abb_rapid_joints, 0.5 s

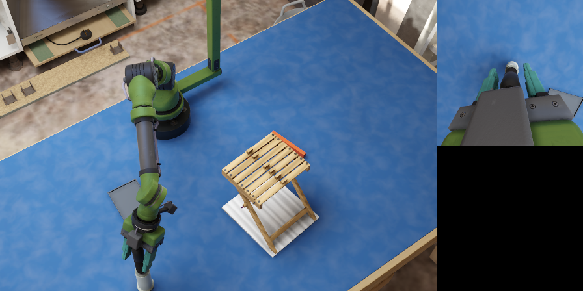R joints 41 39 14 70 -46 67 30, 465 -355 172, 13 -36 -92, -92 -39 2, 52. Camera 1139 -574 1605, -48 33 -81, 57 82 0
MoveAbsJ [40.8,38.6,14.2,70.3,-46.2,66.7,30.0], vmax, fine, tool0;
g_MoveTo 52.0;

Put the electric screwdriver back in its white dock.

MoveAbsJ [40.9,33.6,16.2,70.0,-47.8,73.5,27.3], vmax, fine, tool0;
